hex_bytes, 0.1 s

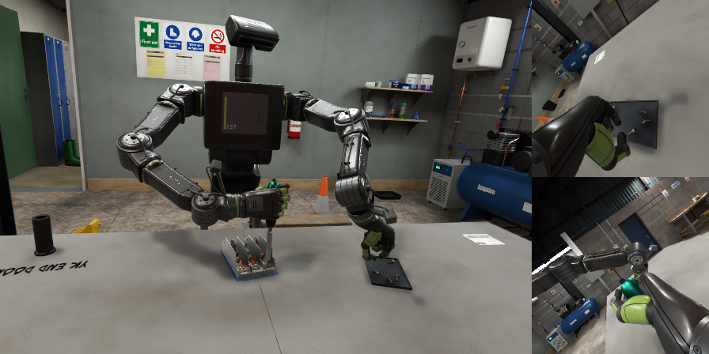R 67 256 817, 58 10 81, 80 -24 -55, 0, tips 35 64 103, 20 38 68, 5 37 68, -9 32 64, -22 31 61. L 311 401 743, 0 100 1, -88 0 -48, 5, tips 18 -32 106, 18 -62 108, 6 -43 74, -10 -40 66, -21 -39 60. Base. Camera 441, 2 25 97, 100 -6 0

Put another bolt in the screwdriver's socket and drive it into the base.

7FF7FC807800800800FFF80080080080D801800800800800800800800800800800800800800800800800F23800800800800800800800800800800800800800800800800800800
